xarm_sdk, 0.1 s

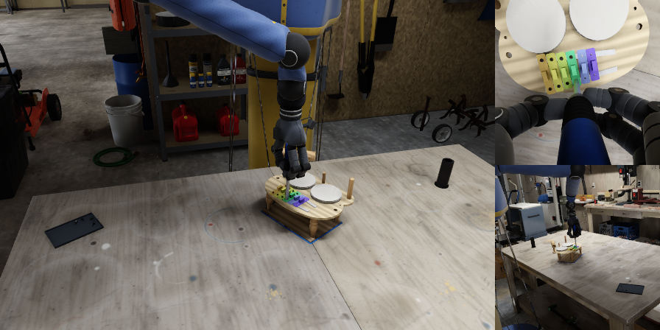R 638 176 185, 3 1 -100, 74 67 3, 10, tips 0 -18 157, 15 15 159, -15 14 159. Base. Camera 1640 344 793, -83 -24 -50, -28 96 0
arm.set_servo_cartesian([638.1, 176.0, 185.1, 178.4, 0.5, 132.3])
arm.set_gripper_position(57)
arm.move_thumb(0.0, -18.5, 156.9)
arm.move_index(15.2, 14.8, 158.9)
arm.move_middle(-15.2, 13.6, 159.1)
base.move(0.0, 0.0, 0.0)

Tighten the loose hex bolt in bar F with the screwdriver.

arm.set_servo_cartesian([637.9, 175.7, 181.0, 178.4, 0.4, 132.3])
arm.set_gripper_position(3)
arm.move_thumb(0.0, -3.4, 146.9)
arm.move_index(15.2, 0.9, 151.2)
arm.move_middle(-15.2, 5.5, 156.2)
